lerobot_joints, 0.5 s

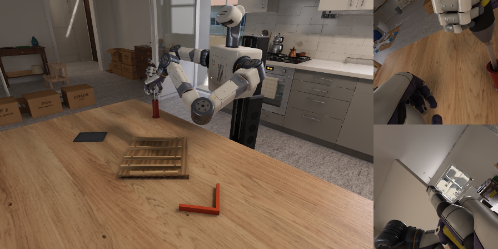R joints 94 79 -120 125 -122 -42 -79, 434 -153 307, -14 97 19, 95 8 30, 0, tips 66 94 80, 21 36 78, 5 36 78, -11 36 77, -29 45 75. L joints 64 12 -55 110 47 -95 35, 492 -63 188, 0 0 -100, -77 64 0, 3, tips 17 -34 106, 18 -60 108, 6 -43 75, -10 -40 66, -21 -39 59. Torso joints 608. Base. Camera 806 1053 564, -38 -82 -43, -91 41 1
{"right_j1.pos": 94.5, "right_j2.pos": 78.9, "right_j3.pos": -119.5, "right_j4.pos": 124.6, "right_j5.pos": -122.4, "right_j6.pos": -42.2, "right_j7.pos": -79.5, "right_grip.pos": 0, "right_thumb_x.pos": 66.0, "right_thumb_y.pos": 94.4, "right_thumb_z.pos": 80.0, "right_index_x.pos": 21.0, "right_index_y.pos": 36.2, "right_index_z.pos": 78.1, "right_middle_x.pos": 4.7, "right_middle_y.pos": 36.1, "right_middle_z.pos": 77.8, "right_ring_x.pos": -11.1, "right_ring_y.pos": 35.6, "right_ring_z.pos": 76.9, "right_little_x.pos": -28.7, "right_little_y.pos": 44.7, "right_little_z.pos": 74.9, "left_j1.pos": 63.5, "left_j2.pos": 12.2, "left_j3.pos": -55.0, "left_j4.pos": 110.1, "left_j5.pos": 46.9, "left_j6.pos": -95.3, "left_j7.pos": 35.5, "left_grip.pos": 3, "left_thumb_x.pos": 17.2, "left_thumb_y.pos": -33.9, "left_thumb_z.pos": 106.4, "left_index_x.pos": 18.3, "left_index_y.pos": -60.3, "left_index_z.pos": 107.6, "left_middle_x.pos": 6.2, "left_middle_y.pos": -43.5, "left_middle_z.pos": 74.6, "left_ring_x.pos": -10.1, "left_ring_y.pos": -40.5, "left_ring_z.pos": 65.9, "left_little_x.pos": -20.9, "left_little_y.pos": -39.3, "left_little_z.pos": 59.2, "t1.pos": 608.4, "forward.pos": 0.0, "left.pos": 0.0, "turn_left.pos": 0.0}

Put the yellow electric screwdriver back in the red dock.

{"right_j1.pos": 92.7, "right_j2.pos": 78.0, "right_j3.pos": -119.9, "right_j4.pos": 123.7, "right_j5.pos": -122.7, "right_j6.pos": -43.6, "right_j7.pos": -81.1, "right_grip.pos": 0, "right_thumb_x.pos": 65.2, "right_thumb_y.pos": 94.7, "right_thumb_z.pos": 80.8, "right_index_x.pos": 21.2, "right_index_y.pos": 35.8, "right_index_z.pos": 73.3, "right_middle_x.pos": 4.8, "right_middle_y.pos": 37.7, "right_middle_z.pos": 70.9, "right_ring_x.pos": -11.0, "right_ring_y.pos": 37.5, "right_ring_z.pos": 70.0, "right_little_x.pos": -28.7, "right_little_y.pos": 44.0, "right_little_z.pos": 73.0, "left_j1.pos": 63.5, "left_j2.pos": 12.2, "left_j3.pos": -55.0, "left_j4.pos": 110.2, "left_j5.pos": 46.9, "left_j6.pos": -95.4, "left_j7.pos": 35.5, "left_grip.pos": 3, "left_thumb_x.pos": 17.2, "left_thumb_y.pos": -34.2, "left_thumb_z.pos": 105.9, "left_index_x.pos": 18.3, "left_index_y.pos": -59.6, "left_index_z.pos": 107.1, "left_middle_x.pos": 6.1, "left_middle_y.pos": -43.8, "left_middle_z.pos": 74.3, "left_ring_x.pos": -10.1, "left_ring_y.pos": -40.5, "left_ring_z.pos": 65.9, "left_little_x.pos": -21.6, "left_little_y.pos": -39.3, "left_little_z.pos": 58.7, "t1.pos": 608.5, "forward.pos": -0.1, "left.pos": 0.0, "turn_left.pos": 0.0}
